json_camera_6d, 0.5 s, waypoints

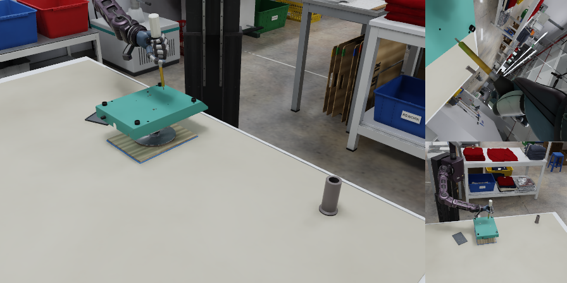R -151 -233 1177, 16 63 -76, 98 -3 18, 0, tips 30 53 86, 17 31 58, 4 29 58, -8 26 55, -18 25 53. Base. Camera 705, 1 -86 -51
{"arm": {"position": [-0.151, -0.233, 1.177], "rotation": [-0.085, 0.772, 0.630, 0.984, -0.035, 0.175], "gripper": 0.000, "thumb": [0.030, 0.053, 0.086], "index": [0.017, 0.031, 0.058], "middle": [0.004, 0.029, 0.058], "ring": [-0.008, 0.026, 0.055], "little": [-0.018, 0.025, 0.053]}, "base": [0.000, 0.000, 0.000]}

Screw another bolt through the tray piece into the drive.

{"arm": {"position": [-0.125, -0.207, 1.201], "rotation": [-0.152, 0.832, 0.533, 0.951, -0.023, 0.307], "gripper": 0.000, "thumb": [0.029, 0.056, 0.085], "index": [0.018, 0.039, 0.048], "middle": [0.005, 0.038, 0.047], "ring": [-0.009, 0.037, 0.043], "little": [-0.019, 0.035, 0.037]}, "base": [0.000, 0.000, 0.000]}
